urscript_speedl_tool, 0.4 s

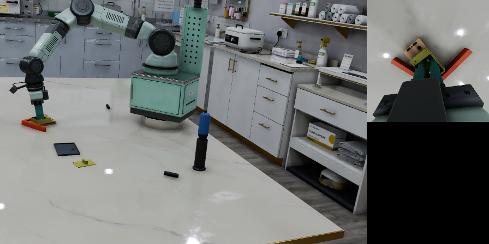R -552 567 1751, 15 99 5, 30 0 -95, 15. Camera 598, 3 29 96, 100 -10 0

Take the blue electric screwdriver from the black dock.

speedl(in_tool([0.003, 0.001, -0.023, 0.00, 0.00, 0.00]), a=5)
rq_move(198)
